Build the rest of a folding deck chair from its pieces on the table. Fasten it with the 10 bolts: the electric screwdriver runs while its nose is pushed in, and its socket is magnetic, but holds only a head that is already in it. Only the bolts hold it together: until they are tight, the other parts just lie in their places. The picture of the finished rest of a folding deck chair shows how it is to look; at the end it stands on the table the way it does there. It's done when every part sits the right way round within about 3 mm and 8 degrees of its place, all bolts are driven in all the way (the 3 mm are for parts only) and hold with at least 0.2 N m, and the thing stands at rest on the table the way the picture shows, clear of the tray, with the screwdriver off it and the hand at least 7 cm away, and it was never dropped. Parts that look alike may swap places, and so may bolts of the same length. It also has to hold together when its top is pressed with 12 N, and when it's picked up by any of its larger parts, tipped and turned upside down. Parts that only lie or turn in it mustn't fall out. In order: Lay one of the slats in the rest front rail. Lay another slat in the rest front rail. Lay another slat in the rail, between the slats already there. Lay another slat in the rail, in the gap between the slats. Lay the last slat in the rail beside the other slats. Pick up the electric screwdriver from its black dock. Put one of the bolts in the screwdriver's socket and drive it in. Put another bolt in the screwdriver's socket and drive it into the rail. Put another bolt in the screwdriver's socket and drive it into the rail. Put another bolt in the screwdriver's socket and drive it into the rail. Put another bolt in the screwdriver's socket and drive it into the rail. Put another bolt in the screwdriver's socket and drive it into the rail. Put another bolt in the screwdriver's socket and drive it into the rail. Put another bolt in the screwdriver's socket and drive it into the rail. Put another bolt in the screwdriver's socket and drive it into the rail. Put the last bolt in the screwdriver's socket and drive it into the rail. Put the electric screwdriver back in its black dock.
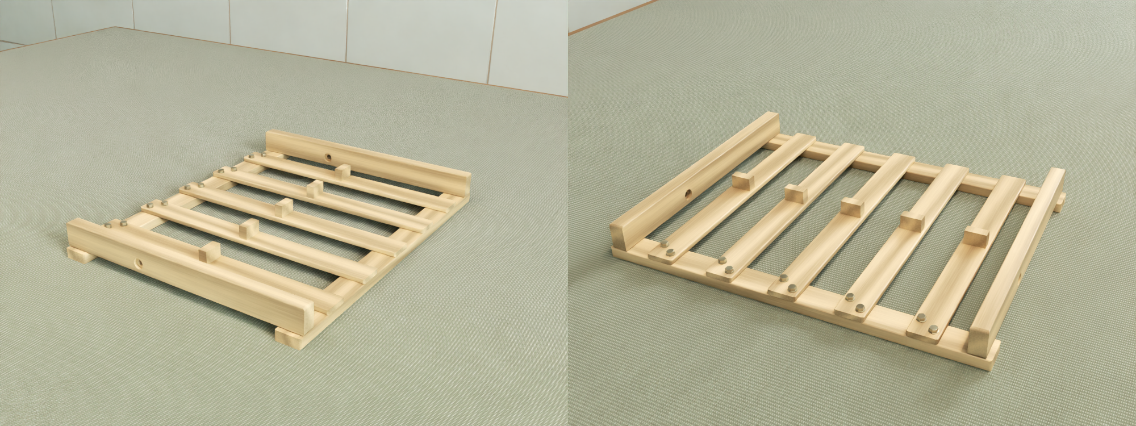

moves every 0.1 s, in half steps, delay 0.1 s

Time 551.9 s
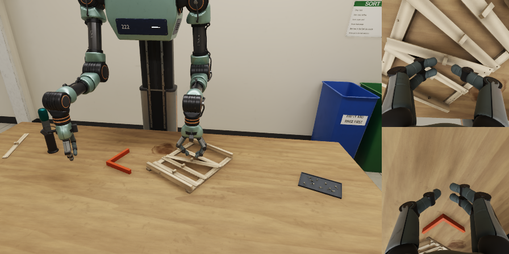C525 R379634464502600503468498595016t500483645i512516647m488516647e388566541 L503639475500600501400500509025t500519635i512477638m488477639e513568554

Lt500500498i500500498m500501498
Li500501498m500501498
Lt500496495i500511489m500510489
Lt500482488i500520487m500520486
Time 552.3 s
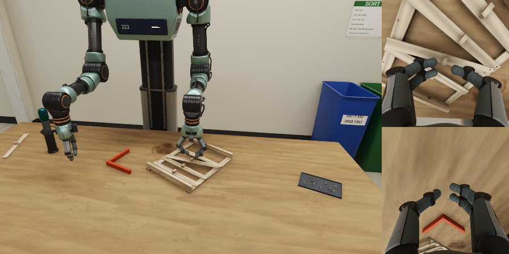C525 R379634464502600503468498595016t500483645i512516647m488516647e388566541 L503639475500600501400500509023t500519632i512478636m488478637e513568554

Lt500498499i500505497m500505496
Lt500503502i500498502
hold
Lt500503501
